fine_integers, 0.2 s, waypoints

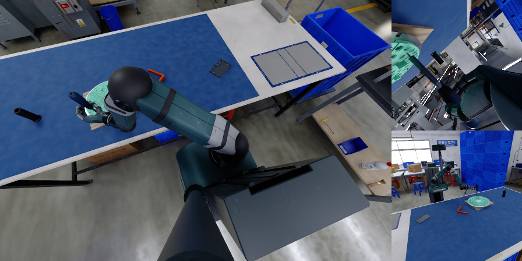R 493 544 162, 95 30 10, -30 95 -1, 24, tips 16 29 123, 21 68 125, 4 68 124. Base. Camera -7 155 710, 34 -12 -93, -33 -95 0
49303,54386,16209,-2311,14538,2353,2399,1611,2936,12324,2086,6825,12513,441,6846,12432,0,0,0

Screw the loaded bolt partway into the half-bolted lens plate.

49309,54380,16281,-2297,14531,2351,924,1750,5340,11421,2000,5175,12030,478,5947,12061,-1,0,-1
